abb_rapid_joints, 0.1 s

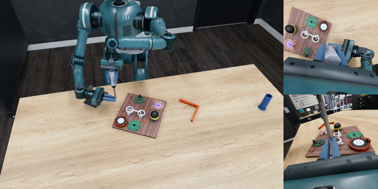R joints 36 10 -33 65 -71 66 -86, 520 51 95, 0 100 -10, 100 0 0, 7. L joints 97 23 -84 92 -102 92 -112, 532 62 254, 34 1 -94, 0 -100 -1, 28. Torso joints 350. Base. Camera 1373 361 1044, -69 -11 -72, -15 99 -1
T_ROB_R: MoveAbsJ [35.7,10.1,-33.4,64.7,-70.8,65.8,-85.6], vmax, fine, tool0;
T_ROB_R: g_MoveTo 7.1;
T_ROB_L: MoveAbsJ [97.0,23.0,-83.9,92.0,-102.0,91.6,-111.6], vmax, fine, tool0;
T_ROB_L: g_MoveTo 27.7;
Set_torso [349.7];
Set_base [0.0,0.0,0.0];

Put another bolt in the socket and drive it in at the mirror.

T_ROB_R: MoveAbsJ [35.6,10.2,-33.2,64.9,-70.5,65.9,-85.7], vmax, fine, tool0;
T_ROB_R: g_MoveTo 16.8;
T_ROB_L: MoveAbsJ [96.9,23.0,-84.0,92.2,-102.1,91.5,-111.4], vmax, fine, tool0;
T_ROB_L: g_MoveTo 0.3;
Set_base [0.0,0.1,0.0];
